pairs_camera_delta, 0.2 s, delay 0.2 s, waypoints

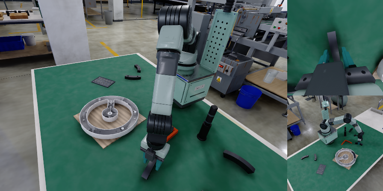R 34 267 622, -7 81 58, -86 -34 38, 43. Camera 616, 6 -81 -58

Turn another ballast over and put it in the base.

position x=+0 y=+0 z=+0 rotation rx=-0.1 ry=+0.1 rz=+0.1 grip=-43
